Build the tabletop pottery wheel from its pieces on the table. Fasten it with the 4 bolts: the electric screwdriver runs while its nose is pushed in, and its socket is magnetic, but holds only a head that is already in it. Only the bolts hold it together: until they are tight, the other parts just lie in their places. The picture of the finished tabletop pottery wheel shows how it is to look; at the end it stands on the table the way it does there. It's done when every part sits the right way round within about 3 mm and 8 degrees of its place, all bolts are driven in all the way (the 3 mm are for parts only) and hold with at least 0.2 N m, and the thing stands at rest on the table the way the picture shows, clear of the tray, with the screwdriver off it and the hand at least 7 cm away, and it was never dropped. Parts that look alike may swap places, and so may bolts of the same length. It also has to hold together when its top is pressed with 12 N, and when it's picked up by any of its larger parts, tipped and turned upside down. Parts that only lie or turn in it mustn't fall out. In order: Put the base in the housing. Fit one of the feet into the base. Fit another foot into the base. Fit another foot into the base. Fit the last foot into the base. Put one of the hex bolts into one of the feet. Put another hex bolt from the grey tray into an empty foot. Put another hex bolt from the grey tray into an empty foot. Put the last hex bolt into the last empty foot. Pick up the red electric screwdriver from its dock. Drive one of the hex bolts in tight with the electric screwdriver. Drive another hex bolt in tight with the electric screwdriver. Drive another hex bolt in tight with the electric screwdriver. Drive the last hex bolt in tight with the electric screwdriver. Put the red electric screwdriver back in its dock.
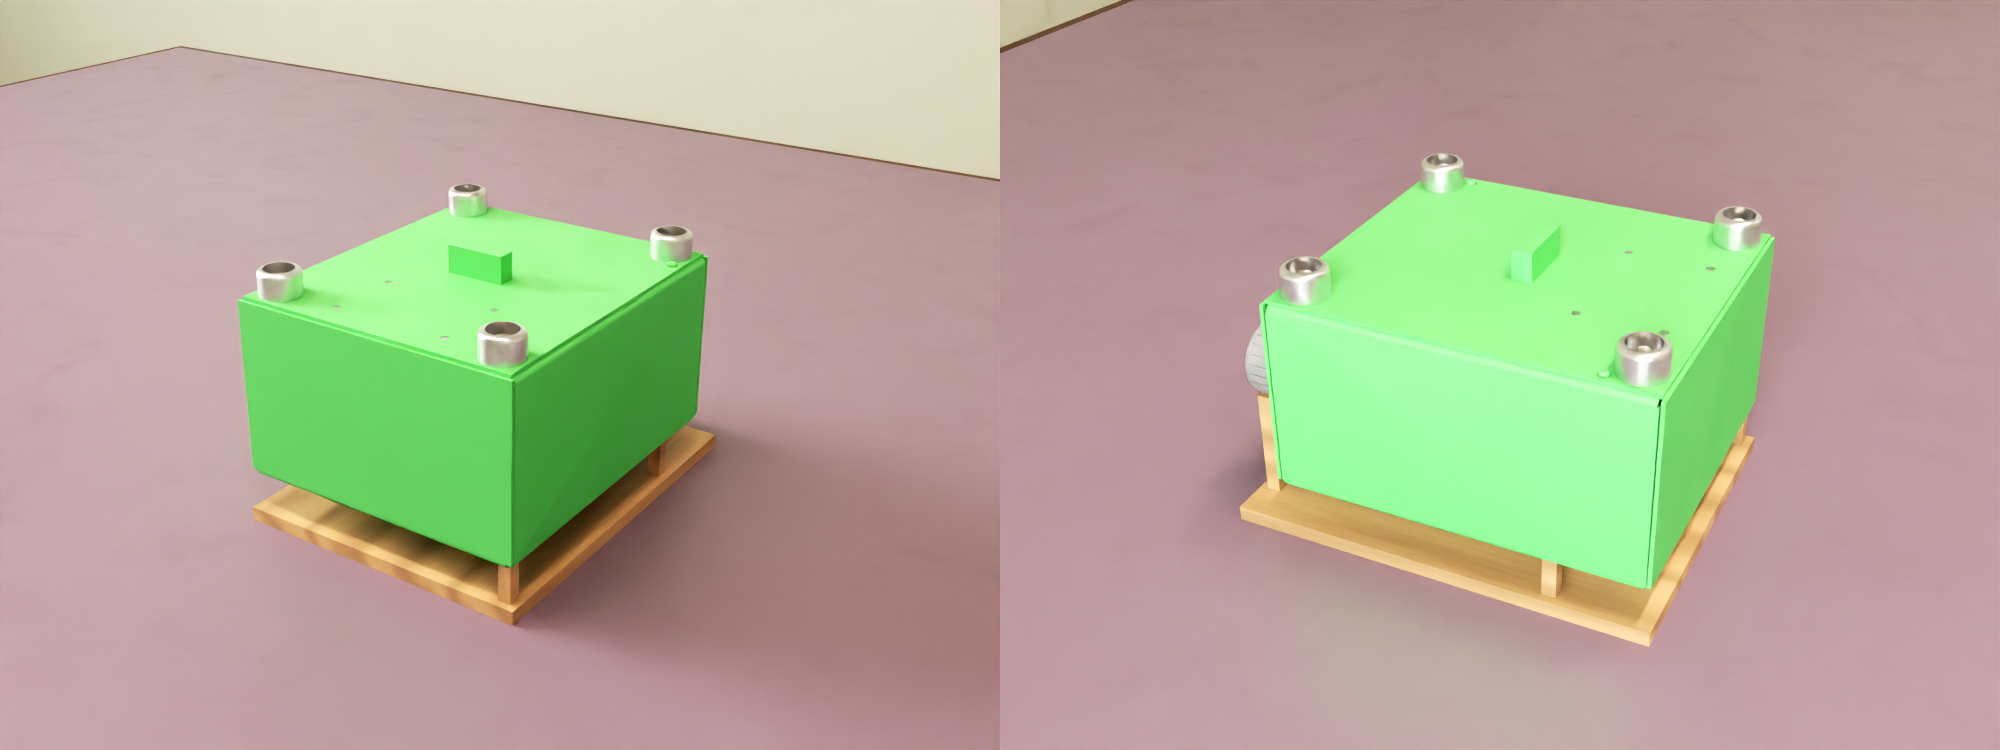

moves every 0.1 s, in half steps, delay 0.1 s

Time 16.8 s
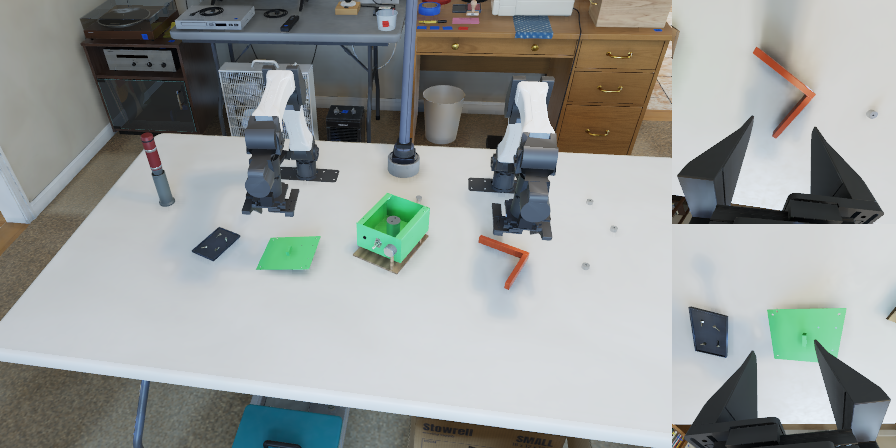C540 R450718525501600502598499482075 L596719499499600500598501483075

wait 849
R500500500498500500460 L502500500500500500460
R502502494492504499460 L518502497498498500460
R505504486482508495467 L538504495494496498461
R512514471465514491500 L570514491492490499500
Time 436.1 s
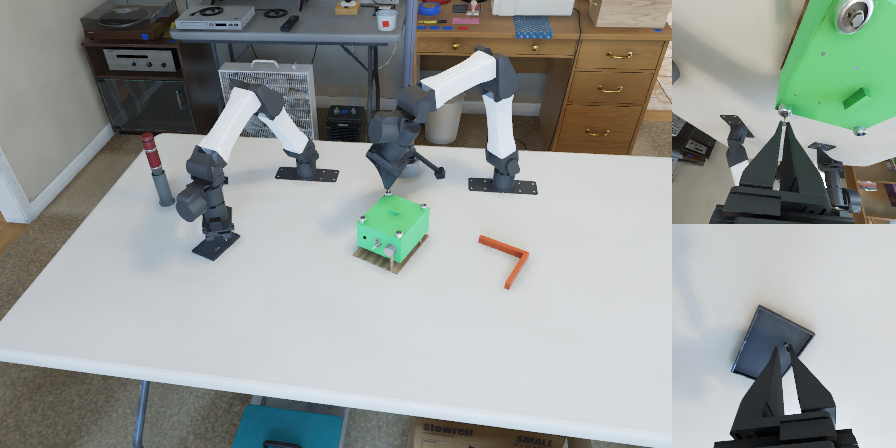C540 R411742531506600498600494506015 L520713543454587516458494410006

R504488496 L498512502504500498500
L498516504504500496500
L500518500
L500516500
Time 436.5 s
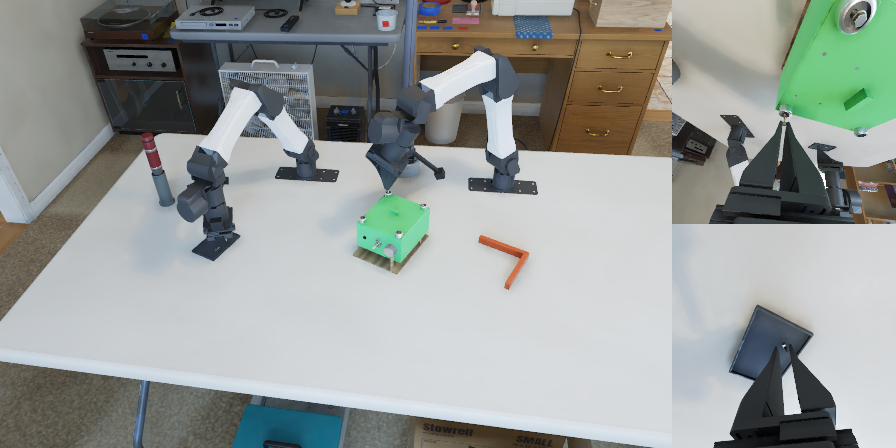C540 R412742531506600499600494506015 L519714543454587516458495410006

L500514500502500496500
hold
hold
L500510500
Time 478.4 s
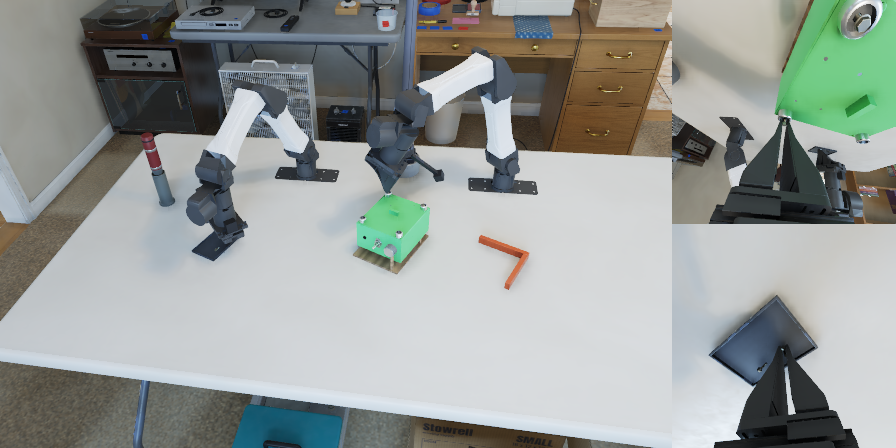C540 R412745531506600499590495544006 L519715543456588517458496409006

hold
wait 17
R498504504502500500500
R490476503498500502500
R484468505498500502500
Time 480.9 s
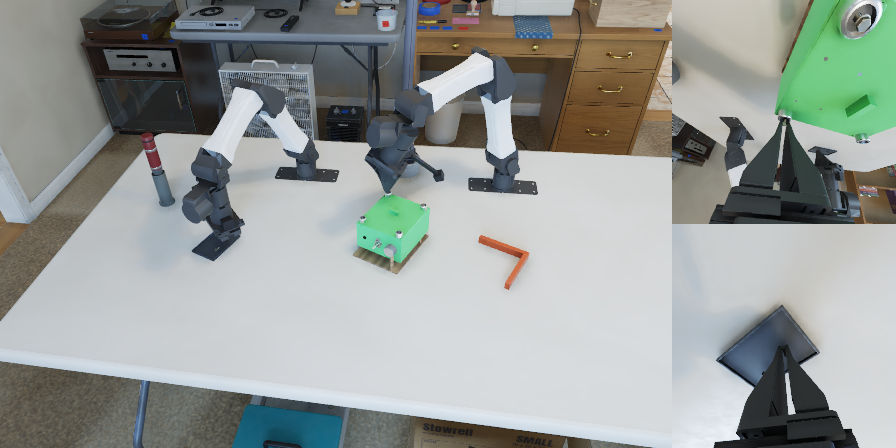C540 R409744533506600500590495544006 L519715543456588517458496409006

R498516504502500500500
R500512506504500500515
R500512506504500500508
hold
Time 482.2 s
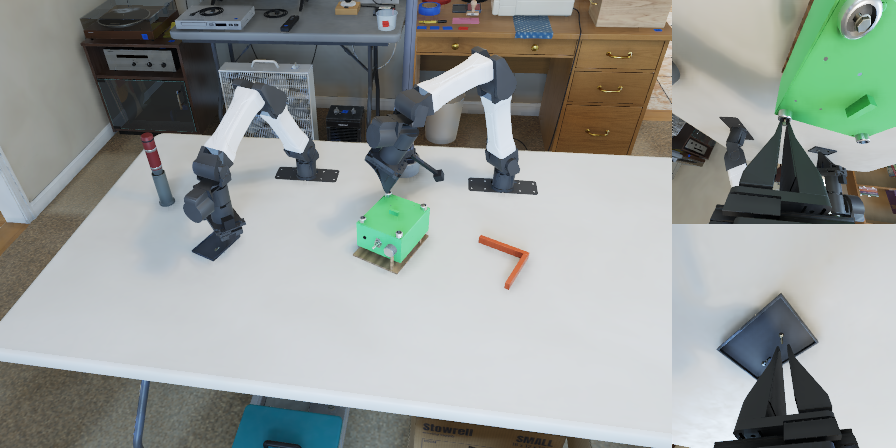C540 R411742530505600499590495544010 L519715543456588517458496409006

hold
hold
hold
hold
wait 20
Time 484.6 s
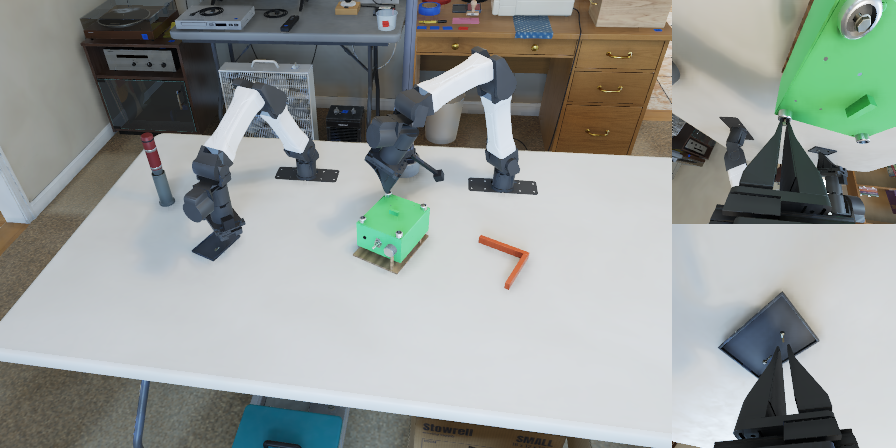C540 R411742530505600499590496544010 L519715543456588517458496409006

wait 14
L498506498500500498500
hold
hold
hold
hold
L498506498
hold
hold
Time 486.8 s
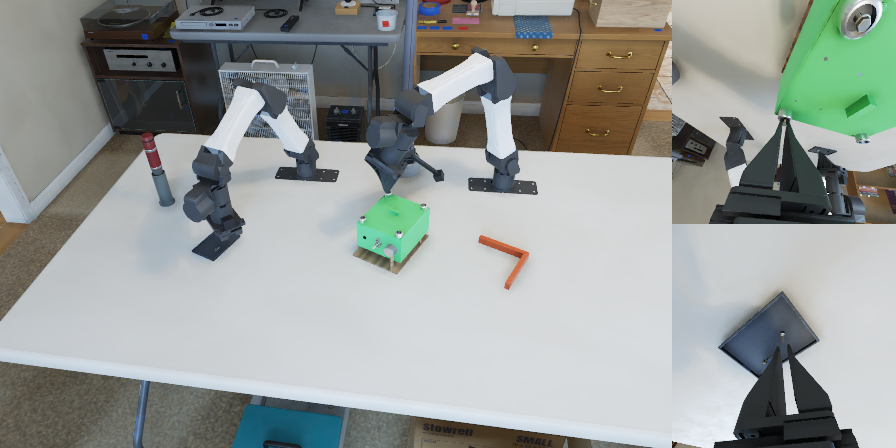C540 R411742530505600499590496544010 L519715543456588517458496409006

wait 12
R500506496502506498500
R496510496500512498500
R496512496500518498500
R496514496500520500500
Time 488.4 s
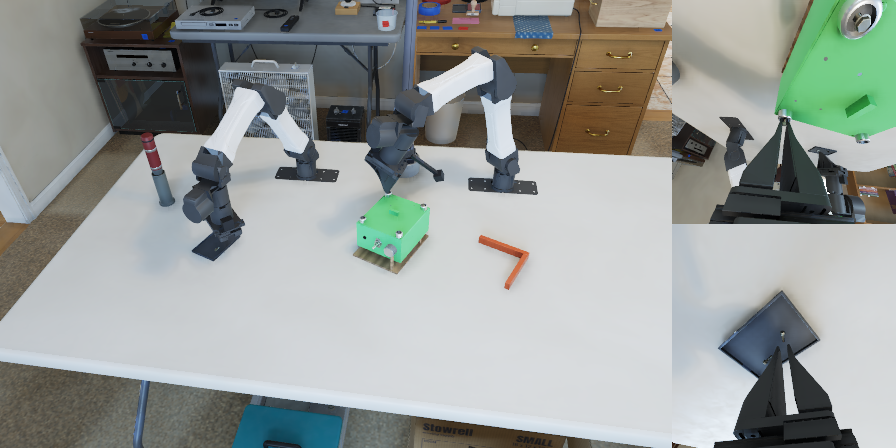C540 R410742530506600499591495541010 L519715543456588517458496409006

R496520500502520500500
R498526506502514498500
R501528508504508498500
R503528510504504496500
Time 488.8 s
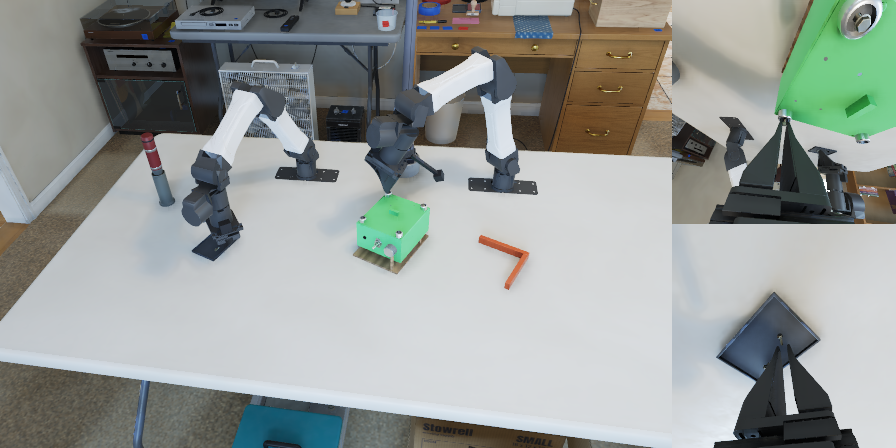C540 R410744530506600499594495533010 L519715543456588517458496409006

R505524510
R505522508504502496490
hold
hold
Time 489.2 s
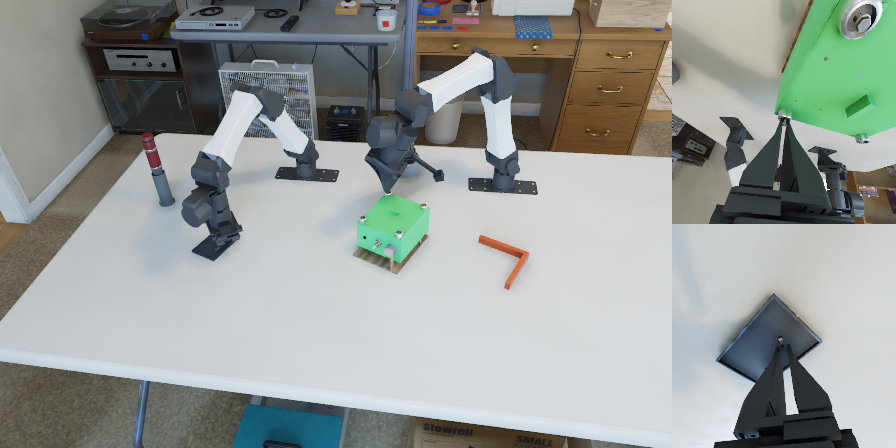C540 R410745530506600499595495532010 L519715543456588517458496409006

hold
R505522510
hold
hold
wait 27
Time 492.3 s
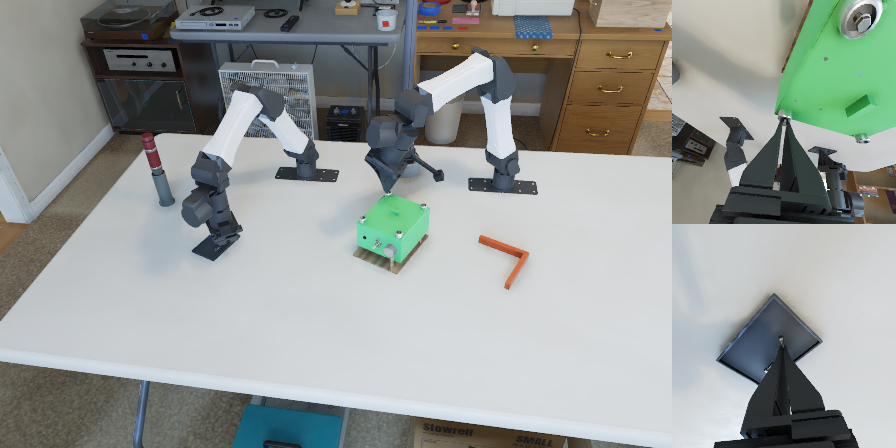C540 R410745530506600499595495532002 L519715543456588517458496409006

hold
hold
hold
hold
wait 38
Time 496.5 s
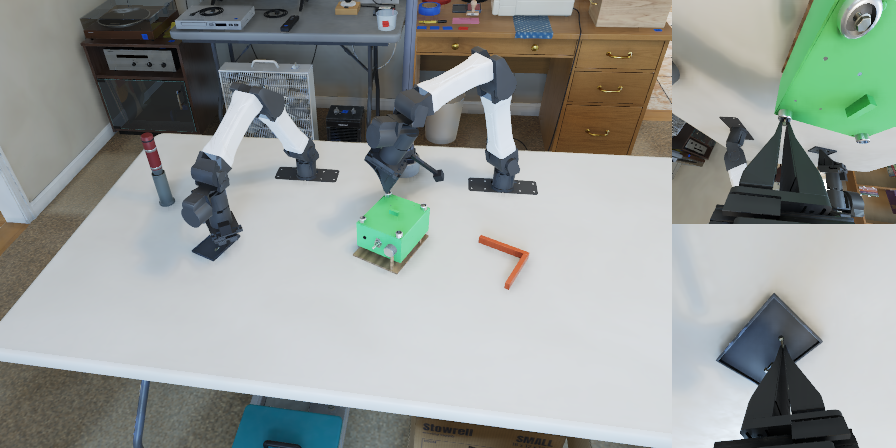C540 R410745530506600499595495532002 L519715543456588517458496409006

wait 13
R504516506 L500502498500500498514
R504506502502500500500 L502496500500500500508
R504488496500500500500 L504492500498500502500
R506464494498502500500
R521438488494508496500 L502490502
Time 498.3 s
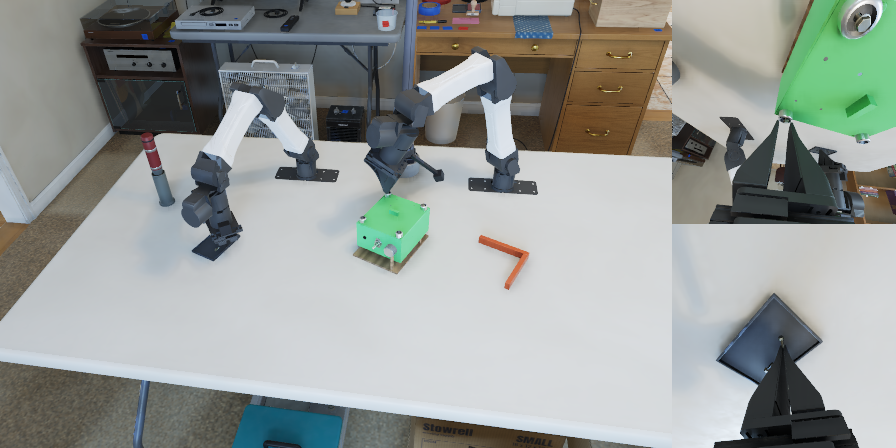C540 R411745530506600499594495532002 L519715543456588517458496409014

R547416482489522493500
R577406482487536485500 L502484498
R603410484488548477500 L502466494498498504500
R617422485492554471500 L505442488497490510506
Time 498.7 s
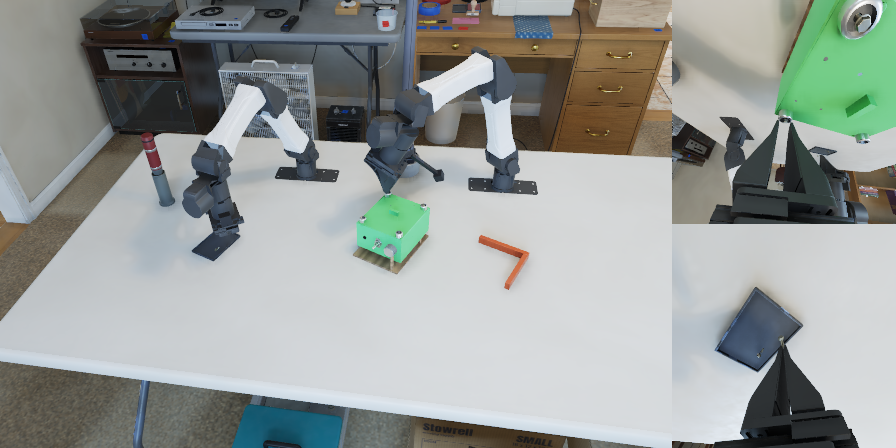C540 R417735529511599496597491522002 L520715543456588517458496409014

R623428481495556466500 L510418471492478523500
R623430477499556464500 L519404456486466533500
R621432477503554462500 L524396444483458545500
R623434479507552461500 L532400441484454549500
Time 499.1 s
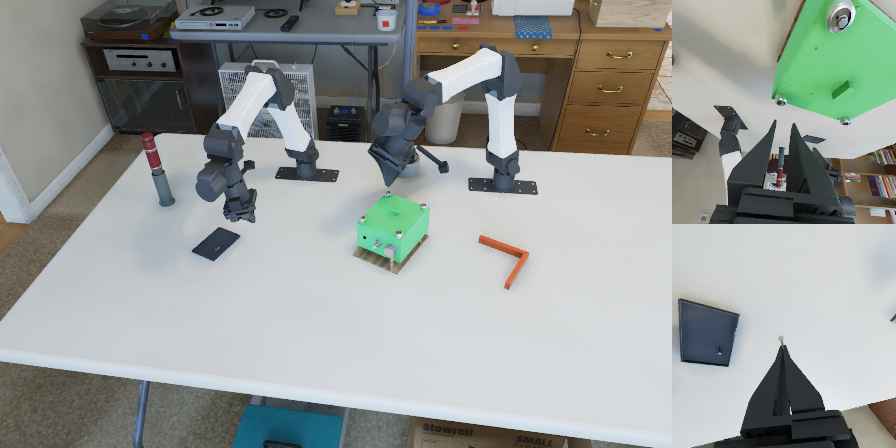C540 R437724526527596488596472491002 L521705539446584509468490406020

R625432481511552459500 L536406441484452551500
R627430484515550459500 L532416445486456549500
R626430489519548458500 L522430450487464545500
R628434492525546456500 L507450457491472535500
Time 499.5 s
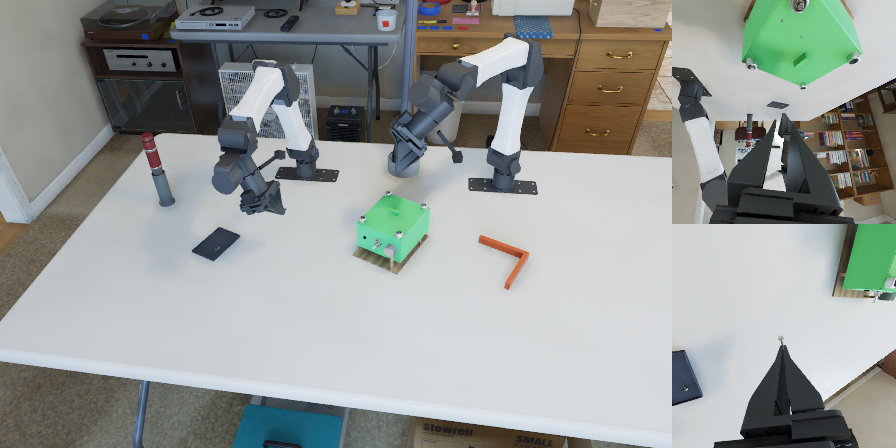C540 R458715523544588483579453460002 L526689529425565485499476403020

R628438494531542456500 L485480467494482525500
R626442495533540455500 L472502478497490514500
R626442495537538457500 L471512484
R624440495543534457500 L475514488
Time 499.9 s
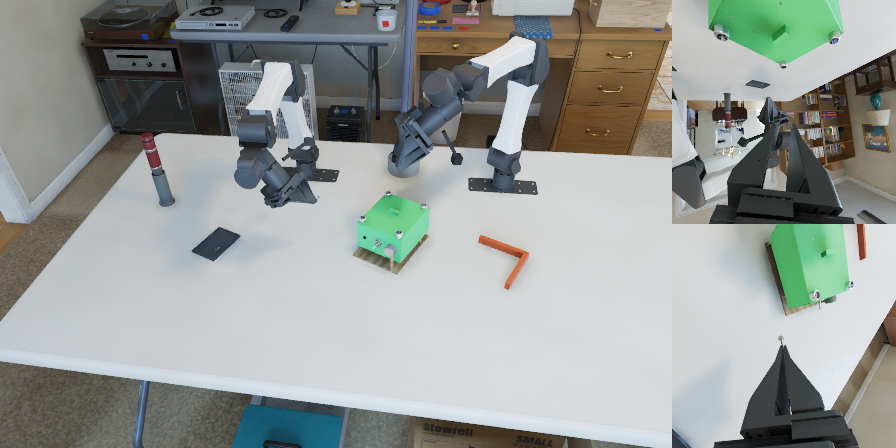C540 R479705521561578484552446434002 L525684524419551473514473405020

R624436495547532456500 L483516491
R622440495551528458500 L492514495
R622450493557526460500 L498510498
R616460493556520466500
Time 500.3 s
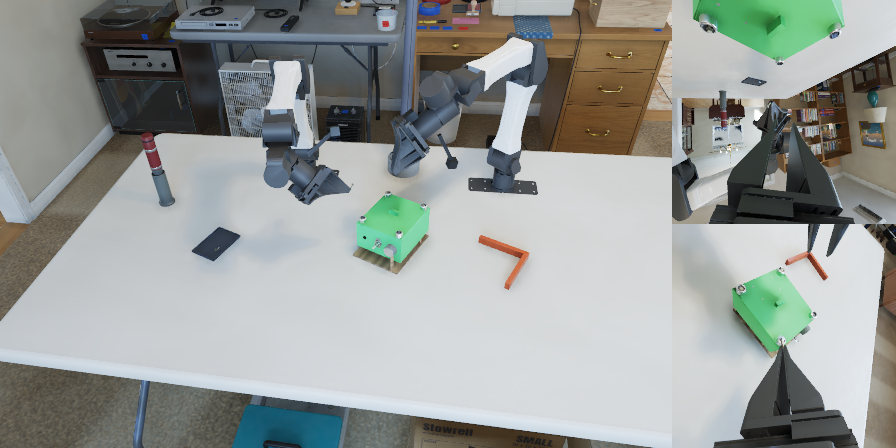C540 R499696520576564490524458413002 L522684522418550472516472405020

R606470496546514472500
R588484499533508482500 L498506498
R564500501517504491500 L500506498
R540508503
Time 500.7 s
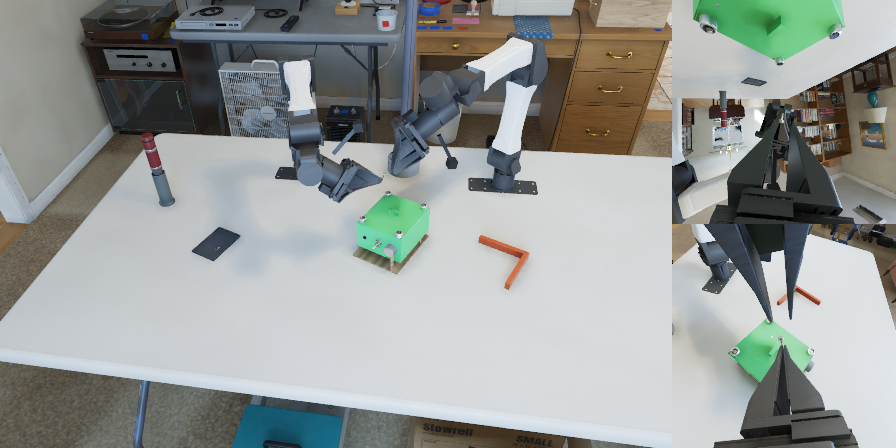C540 R517689519585552498510480402002 L522684522418550472516472405020

hold
R510500505500500500500
R504496504
hold
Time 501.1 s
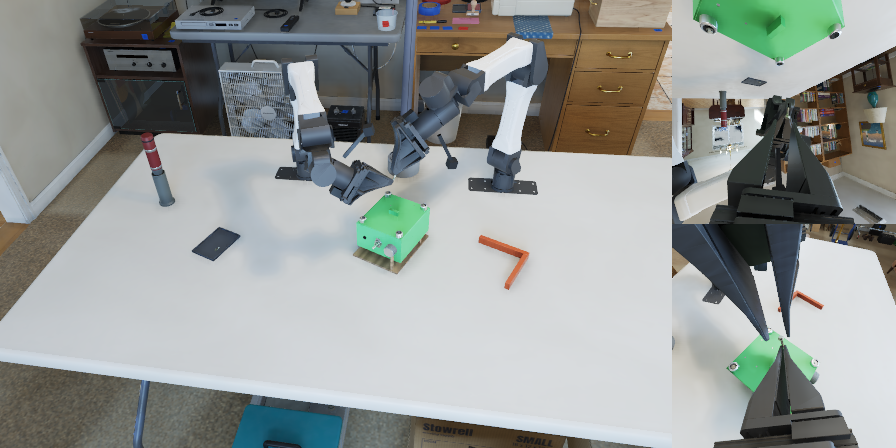C540 R522691518586551499509484402002 L522684522418550472516472405020

hold
hold
hold
hold
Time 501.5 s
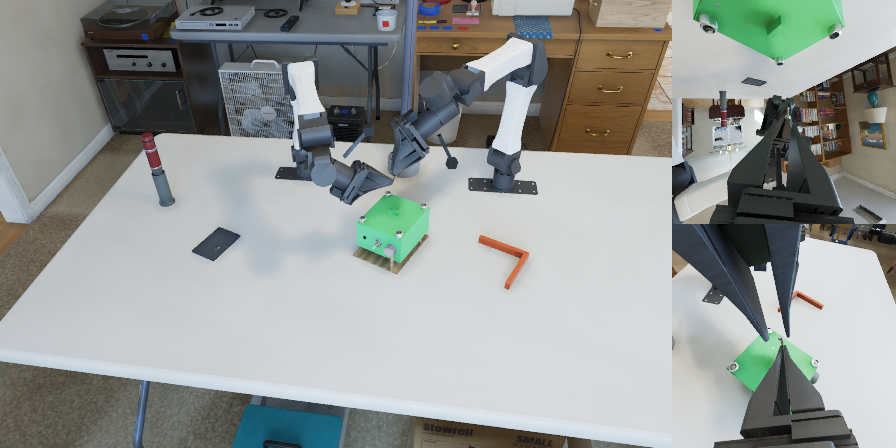C540 R522691518586551499509484402002 L522684522418550472516472405020

hold
hold
hold
hold
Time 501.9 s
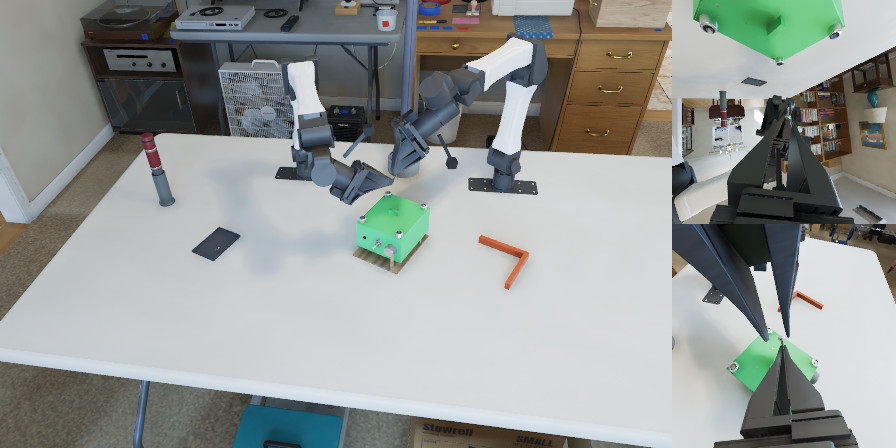C540 R522691518586551499509484402002 L522684522418550472516472405020

hold
hold
hold
hold
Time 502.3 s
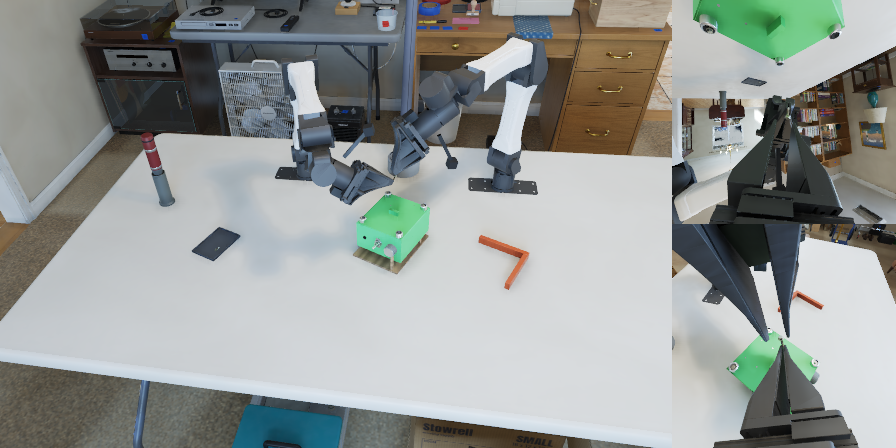C540 R522691518586551499509484402002 L522684522418550472516472405020

hold
hold
hold
hold
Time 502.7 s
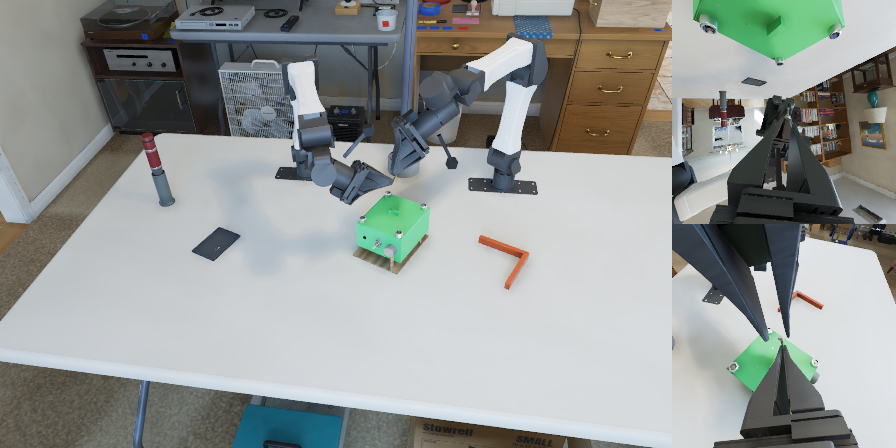C540 R522691518586551499509484402002 L522684522418550472516472405020

hold
hold
hold
hold
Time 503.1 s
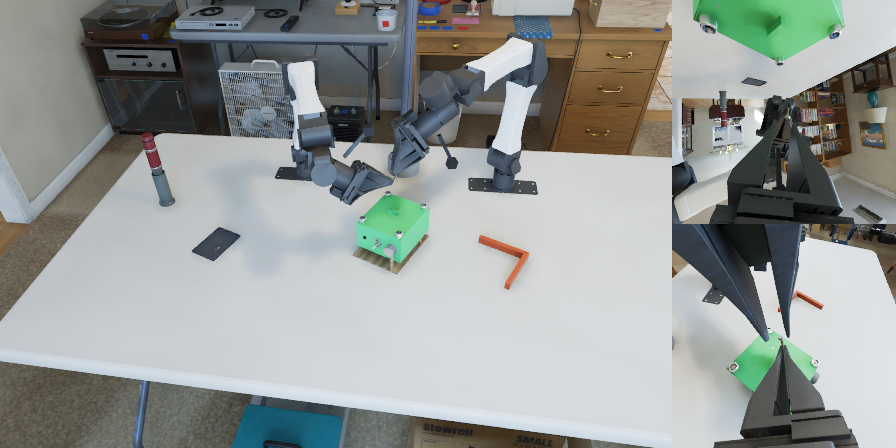C540 R522691518586551499509484402002 L522684522418550472516472405020

hold
hold
hold
hold
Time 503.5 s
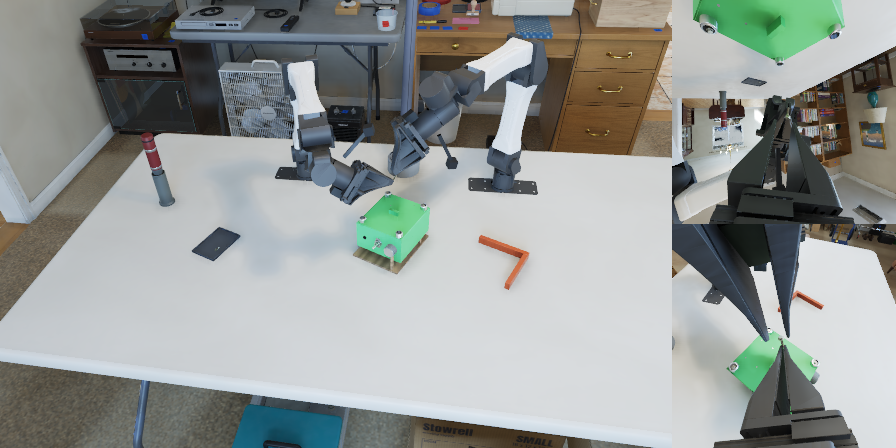C540 R522691518586551499509484402002 L522684522418550472516472405020

hold
hold
hold
hold
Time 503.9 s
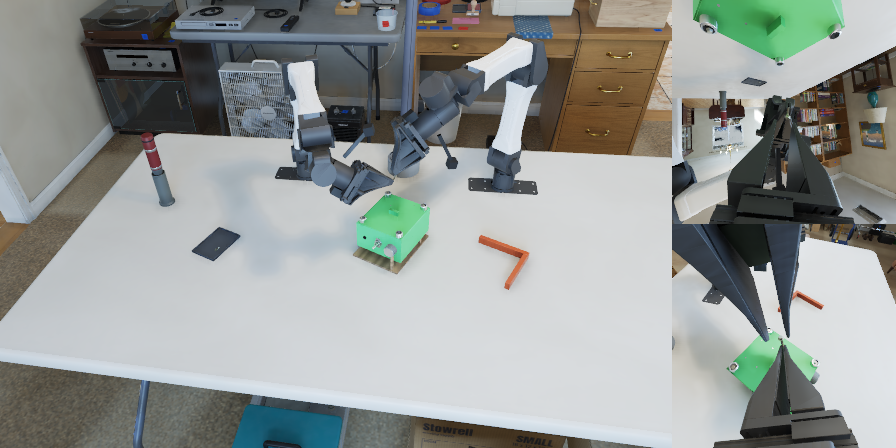C540 R522691518586551499509484402002 L522684522418550472516472405020

hold
hold
hold
hold
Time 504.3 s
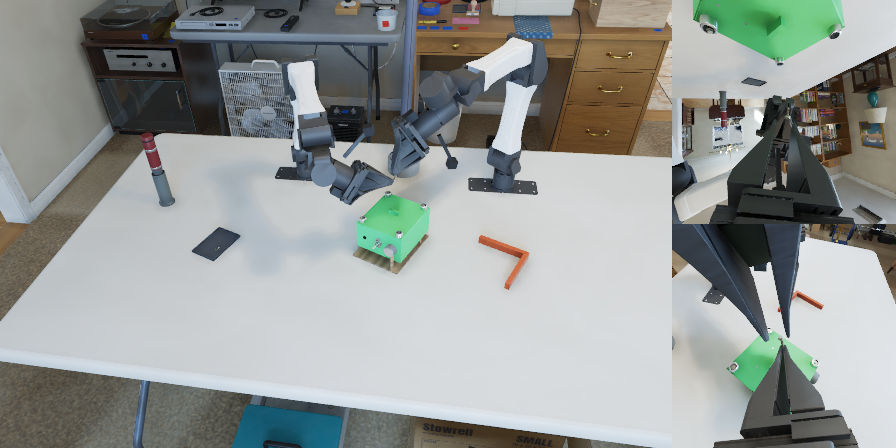C540 R522691518586551499509484402002 L522684522418550472516472405020

hold
hold
hold
hold
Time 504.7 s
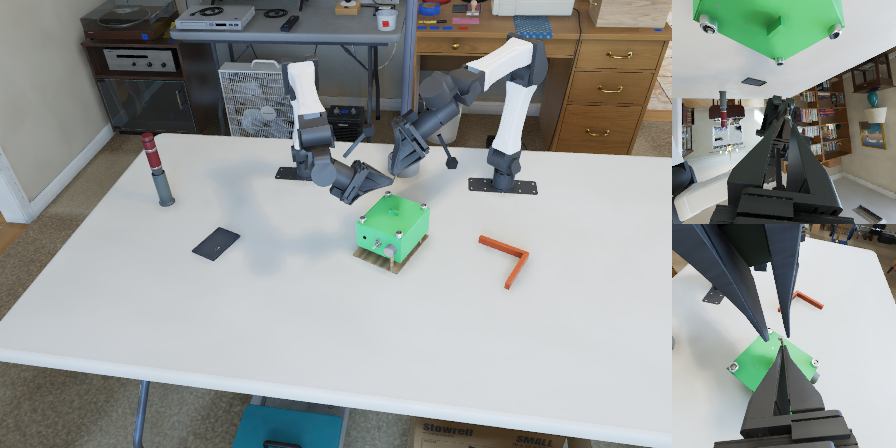C540 R522691518586551499509484402002 L522684522418550472516472405020

hold
hold
hold
hold
